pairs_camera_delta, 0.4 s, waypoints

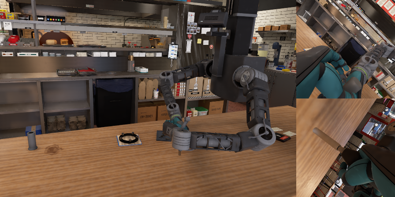R 134 209 1075, -51 43 -74, 85 40 -35, 0, tips 35 64 102, 20 38 72, 5 39 71, -10 35 67. L 147 134 1088, 51 0 86, 85 16 -50, 53, tips 16 -13 124, 24 -81 126, 6 -81 126, -10 -41 66. Base. Camera 623, 3 -96 -27

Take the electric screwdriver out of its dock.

R: position x=+0 y=+0 z=+0 rotation rx=+0.2 ry=+0.0 rz=-0.2 thumb thumb_x=-2 thumb_y=+10 thumb_z=-7 index index_x=+0 index_y=+7 index_z=-21 middle middle_x=+1 middle_y=+5 middle_z=-20 ring ring_x=+0 ring_y=+7 ring_z=-20 | L: position x=-39 y=-26 z=-26 rotation rx=-0.1 ry=+0.1 rz=+0.1 grip=+1 index index_x=+0 index_y=-1 index_z=+0 middle middle_x=+0 middle_y=+0 middle_z=+0 ring ring_x=+0 ring_y=+0 ring_z=+0 | base forward=+0 left=+0 turn_left=+0.0
